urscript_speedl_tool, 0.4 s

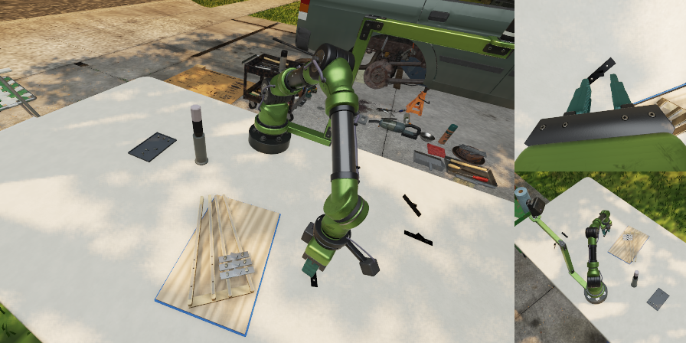R 177 525 243, 0 100 0, -60 0 -80, 37. Camera 562, 6 69 72, 100 -8 0

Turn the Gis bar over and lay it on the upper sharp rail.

speedl(in_tool([0.005, 0.000, 0.045, 0.00, 0.00, 0.00]), a=5)
rq_move(168)
